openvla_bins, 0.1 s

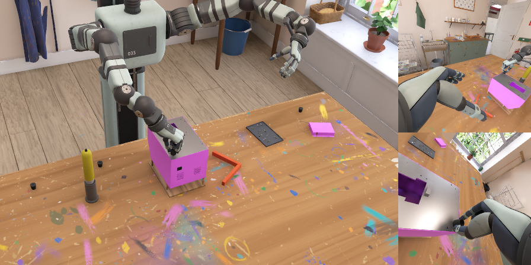R -87 59 1514, -7 77 63, 99 12 -4, 6, tips 13 26 105, 13 52 106, 6 37 56, -8 35 50. L 290 -251 1656, -80 57 19, -27 -62 74, 81, tips 13 10 103, 18 -89 104, 3 -89 105, -11 -90 102. Base. Camera 1218, 7 -77 -63

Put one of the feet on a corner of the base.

128 130 130 128 128 128 0 128 128 128 128 128 128 128 128 128 128 128 128 128 128 128 128 128 128 255 128 128 128 128 128 128 128 128 128 128 128 128 128 128 128
